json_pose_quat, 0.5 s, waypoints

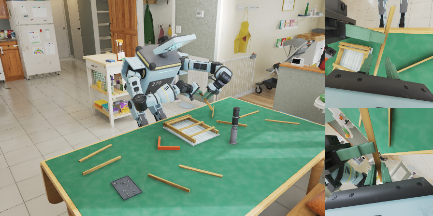R 471 82 192, 0 91 -42, -50 -37 -79, 15. L 524 84 166, -50 -37 -79, 0 91 -42, 36. Base. Camera 1703 -1288 804, -72 59 -37, 63 77 0
{"right": {"position": [0.471, 0.082, 0.192], "rotation": [0.519, -0.815, 0.219, 0.138], "gripper": 0.015}, "left": {"position": [0.524, 0.084, 0.166], "rotation": [0.251, -0.053, -0.944, 0.208], "gripper": 0.036}, "base": [0.000, 0.000, 0.000]}

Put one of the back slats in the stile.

{"right": {"position": [0.471, 0.081, 0.192], "rotation": [0.518, -0.814, 0.224, 0.138], "gripper": 0.000}, "left": {"position": [0.533, 0.092, 0.181], "rotation": [0.251, -0.052, -0.944, 0.208]}}
